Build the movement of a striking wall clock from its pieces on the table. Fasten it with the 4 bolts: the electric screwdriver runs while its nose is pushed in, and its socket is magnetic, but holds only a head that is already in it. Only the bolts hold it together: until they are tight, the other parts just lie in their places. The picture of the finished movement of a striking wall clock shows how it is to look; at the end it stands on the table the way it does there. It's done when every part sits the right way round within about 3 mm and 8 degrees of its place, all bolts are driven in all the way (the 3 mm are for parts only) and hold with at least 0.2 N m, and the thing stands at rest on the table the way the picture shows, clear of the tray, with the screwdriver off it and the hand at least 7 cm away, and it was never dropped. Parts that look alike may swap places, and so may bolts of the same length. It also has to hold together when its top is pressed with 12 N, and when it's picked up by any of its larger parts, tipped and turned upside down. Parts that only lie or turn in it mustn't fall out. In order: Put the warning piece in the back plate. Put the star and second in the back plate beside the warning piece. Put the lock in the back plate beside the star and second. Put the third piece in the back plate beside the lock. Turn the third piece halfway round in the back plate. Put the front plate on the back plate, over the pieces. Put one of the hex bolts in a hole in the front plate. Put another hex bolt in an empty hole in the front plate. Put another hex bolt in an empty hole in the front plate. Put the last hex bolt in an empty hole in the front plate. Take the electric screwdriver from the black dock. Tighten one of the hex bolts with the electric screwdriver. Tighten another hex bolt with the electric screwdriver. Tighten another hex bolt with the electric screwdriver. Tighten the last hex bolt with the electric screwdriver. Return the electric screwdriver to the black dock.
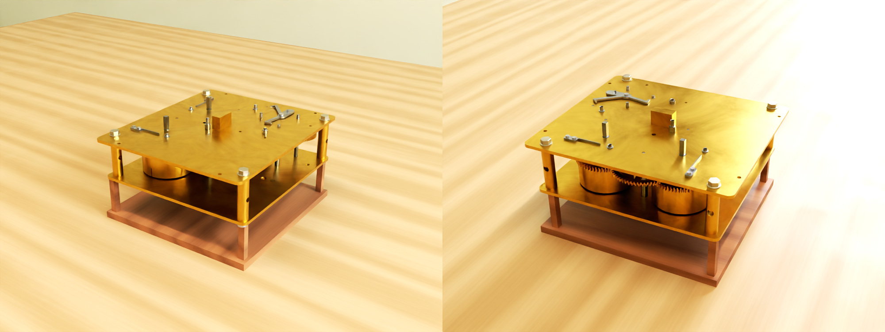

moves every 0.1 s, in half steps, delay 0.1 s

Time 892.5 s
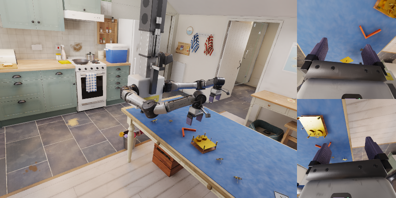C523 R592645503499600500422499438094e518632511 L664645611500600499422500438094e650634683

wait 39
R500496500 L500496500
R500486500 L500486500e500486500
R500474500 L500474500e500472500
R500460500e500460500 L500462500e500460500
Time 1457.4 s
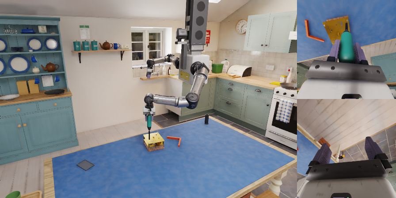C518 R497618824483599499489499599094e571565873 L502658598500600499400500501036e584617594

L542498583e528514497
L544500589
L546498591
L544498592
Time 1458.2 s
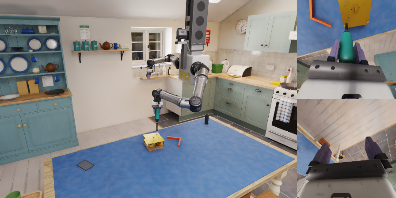C518 R497618824483599499489499599094e571565873 L520658634500600500400500502036e592624597

L505514516
L502506506
hold
hold
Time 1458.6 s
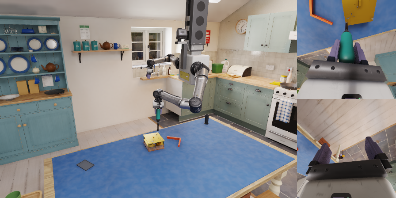C518 R497618824483599499489499599094e571565873 L521660637500600500400500502036e592627598

hold
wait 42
L497500500
L496504498
L494508499
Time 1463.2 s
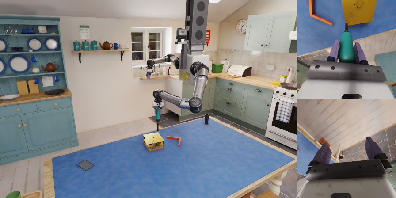C518 R497618824483599499489499599094e571565873 L521661637500600500400500502036e592627598

L497510500
L500508500
L500504500
L500502500
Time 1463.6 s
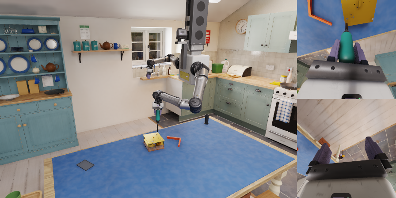C518 R497618824483599499489499599094e571565873 L520663637500600500400500502036e592628599

L500504500
L500504500
L500502500
L500502500
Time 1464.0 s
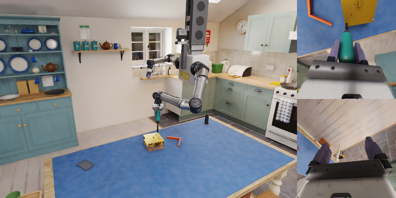C518 R497618824483599499489499599094e571565873 L520664637500600500400500502036e593628599

L499504498
L499506498
hold
hold
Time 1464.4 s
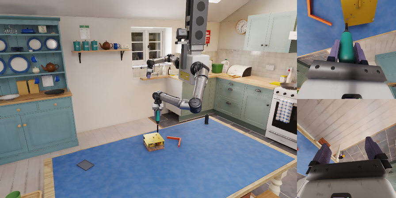C518 R497618823483599499489499599094e571565873 L520664636500600500400500502036e593628599

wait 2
L500504500
hold
L500506500
L500508500
L500508500
L500508500
L502508499
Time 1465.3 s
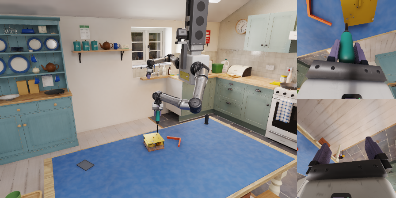C518 R497618823483599499489499599094e571565873 L520664637500600501400500502036e593628599

L503508498
L502510499
hold
hold
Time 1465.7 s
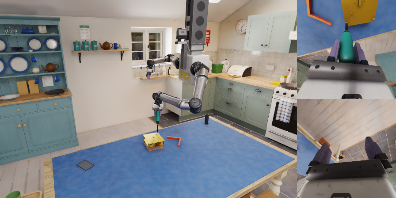C518 R497618823483599499489499599094e571565873 L520665637501600501400501502036e593628599

hold
hold
hold
hold
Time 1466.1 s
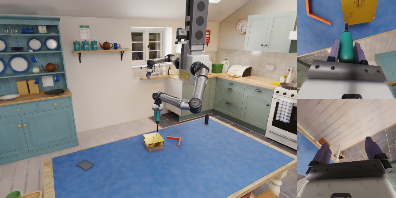C518 R497618824483599499489499599094e571565873 L520665637501600502400501502036e593628599

L500506500
L501500502
L504496499
L500490497
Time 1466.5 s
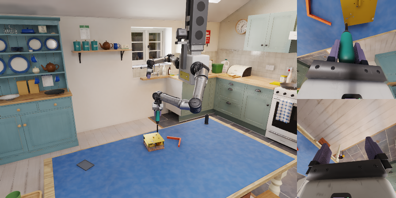C518 R497618824483599499489499599094e571565873 L520664637500600501400500502036e593628599

L499490498
hold
L499494498
hold
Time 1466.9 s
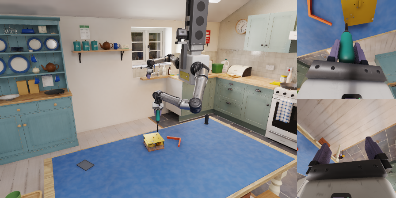C518 R497618824483599499489499599094e571565873 L520663637500600500400500502036e592628599

hold
hold
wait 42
L500494500
L502490499
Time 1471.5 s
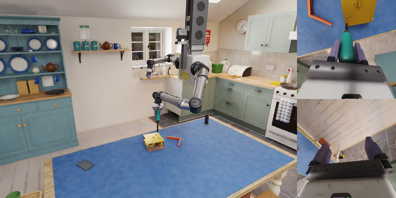C518 R497618824483599499489499599094e571565873 L520663637500600500400500502036e592628599

L499494498
L499502498
L500504500
L500504500
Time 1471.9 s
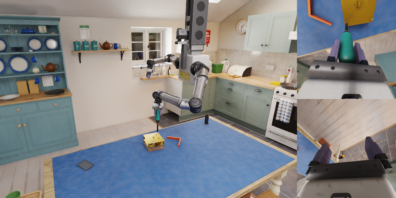C518 R497618824483599499489499599094e571565873 L520663636500600500400500502036e593628599

L500504500
L500504500
L500502500
L500502500
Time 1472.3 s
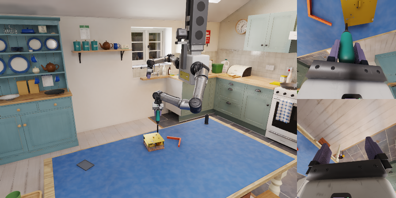C518 R497618824483599499489499599094e571565873 L520664636500600500400500502036e593628599

L500502500
L500504500
Le499496496
hold
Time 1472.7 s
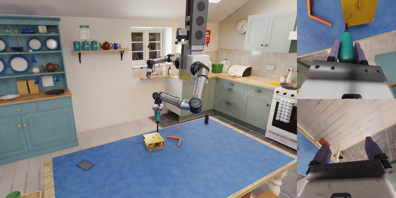C518 R497618824483599499489499599094e571565873 L520664636500600500400500502036e593628599

hold
hold
hold
L500504500
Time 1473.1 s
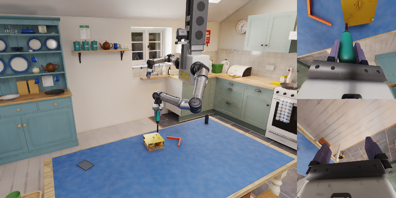C518 R497618823483599499489499599094e571565873 L520664636500600500400500501036e592627599

hold
L500506500
hold
L501508502
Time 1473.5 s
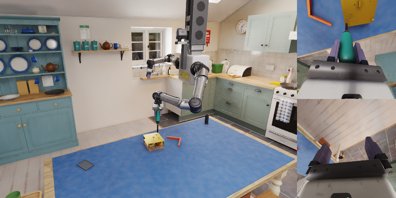C518 R497618823483599499489499599094e571565873 L520664636500600500400500501036e592627599

hold
L500508500
hold
L500504500
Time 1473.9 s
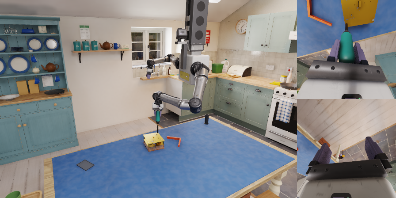C518 R497618823483599499489499599094e571565873 L520665636500600500400500502036e593628599

hold
hold
hold
hold
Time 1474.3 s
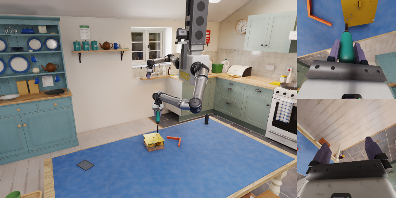C518 R497618823483599499489499599094e571565873 L520665636500600500400500502036e593628599

hold
hold
hold
L500506500
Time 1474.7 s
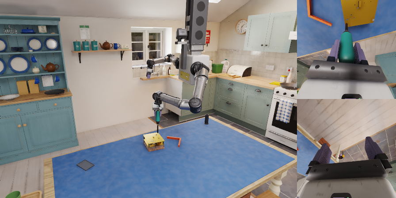C518 R497618823483599499489499599094e571565873 L520665636500600500400500502036e593628599

L500508500
hold
hold
L500508500
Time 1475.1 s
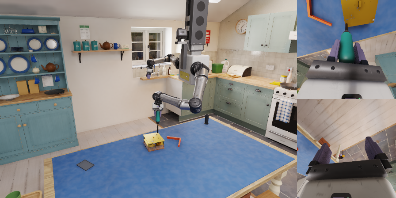C518 R497618823483599499489499599094e571565873 L520665636500600500400500502036e593628599

L500510500
hold
L501508502
L501508502
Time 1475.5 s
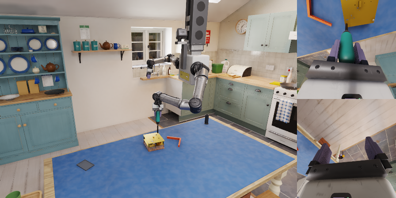C518 R497618823483599499489499599094e571565873 L520666636501600500400501502036e593628599

L500510500
hold
hold
hold
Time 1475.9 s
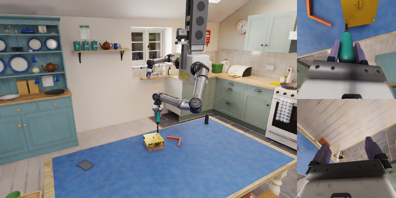C518 R497618823483599499489499599094e571565873 L520666636501600500400501502036e593628599

hold
hold
hold
hold
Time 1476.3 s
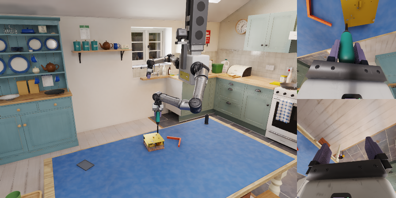C518 R497618823483599499489499599094e571565873 L520666636501600500400501502036e593628599

hold
hold
hold
hold
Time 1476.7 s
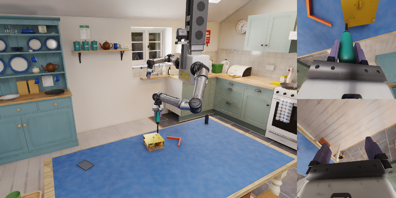C518 R497618823483599499489499599094e571565873 L520666636501600500400501502036e593628599

hold
hold
hold
hold
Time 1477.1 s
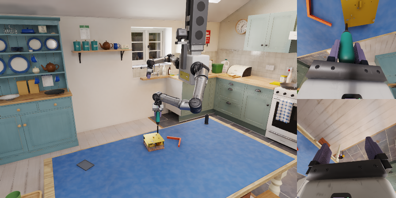C518 R497618823483599499489499599094e571565873 L520666636501600500400501501036e593628599

hold
hold
hold
hold
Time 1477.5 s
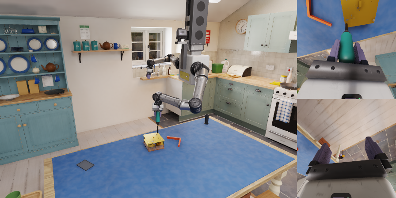C518 R497618823483599499489499599094e571565873 L520666636501600500400501502036e593628599

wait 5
L500500500
L500494500
L500490500
L500486500
L500478500
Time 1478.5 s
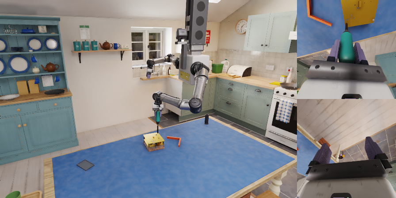C518 R497618824483599499489499599094e571565873 L521665636500600500400500502036e593628599

L500472497
L505470486
L508468471
L518478444
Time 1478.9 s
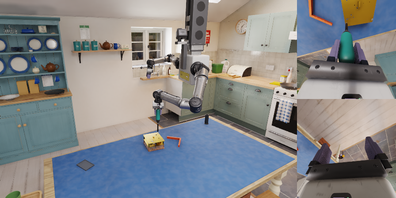C518 R497618824483599499489499599094e571565873 L521661635500600500400500502036e593626597

L527492422
L532500409
L530500410
L526498418
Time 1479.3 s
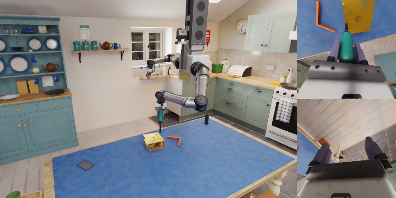C518 R497618824483599499489499599094e571565873 L526658620500600500400500502036e602620590

L523500430
L514508455
L506514478
L501508494
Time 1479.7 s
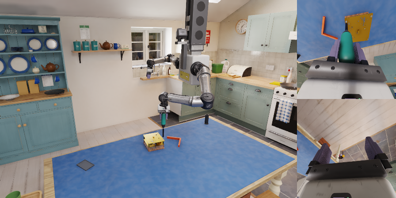C518 R497618823483599499489499599094e571565873 L531659606500600500400500502036e611614586

hold
hold
L500498500
hold
hold
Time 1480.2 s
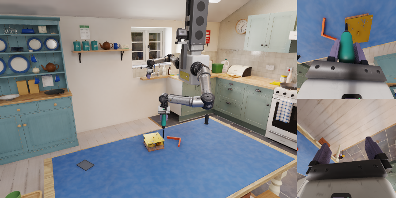C518 R497618824483599499489499599094e571565873 L531661605500600500400500502036e611614586

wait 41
L500502500
L501508502
L502510503
L500506503
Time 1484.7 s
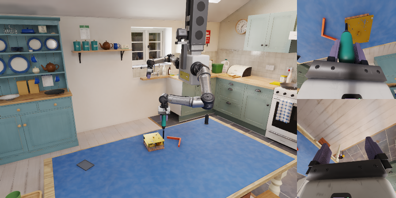C518 R497618824483599499489499599094e571565873 L532662605500600500400500502036e611615586

L498504501
L499504498
L500504500e499494498
L500502500
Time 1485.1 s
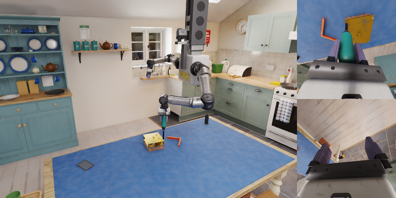C518 R497618824483599499489499599094e571565873 L532664605500600500400500501036e611615586

L499500498
L500502500
L500502500
L500502500
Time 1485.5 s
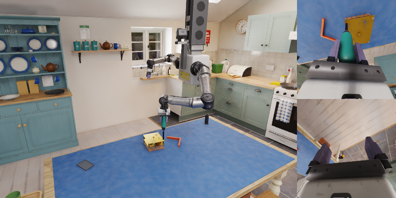C518 R497618824483599499489499599094e571565873 L531665605500600500400500502036e611615586

hold
L500500500
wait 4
L500502500
hold
L500504500
hold
L500504500
hold
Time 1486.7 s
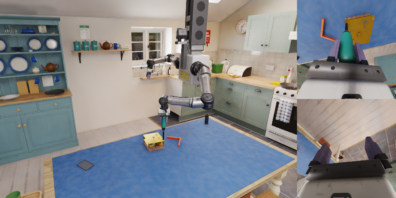C518 R497618823483599499489499599094e571565873 L531665605500600500400500502036e611615586

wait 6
L501506502
L500506500
L500506500
L500506500
L501508502
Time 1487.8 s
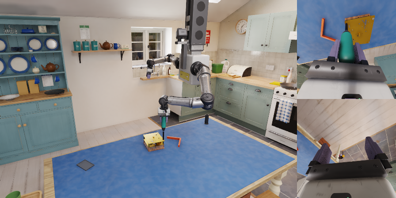C518 R497618823483599499489499599094e571565873 L531665605500600500400500502036e611615586

hold
hold
L500506500
hold
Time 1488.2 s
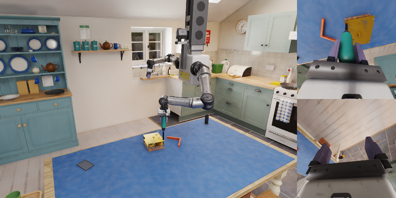C518 R497618823483599499489499599094e571565873 L531665605500600500400500501036e611615586

hold
hold
hold
hold
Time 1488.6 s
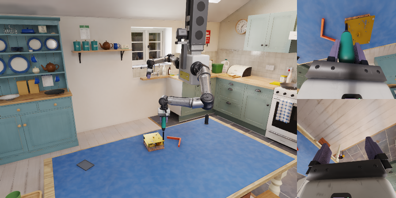C518 R497618823483599499489499599094e571565873 L531666605500600500400500501036e611615586

hold
L500502500
L499502498
L500502497
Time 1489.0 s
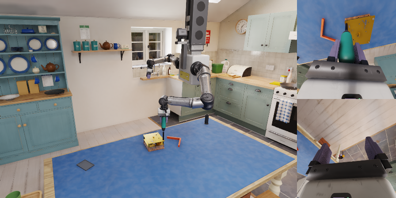C518 R497618823483599499489499599094e571565873 L531666605500600500400500502036e611615586

hold
L503502500
hold
L502502503
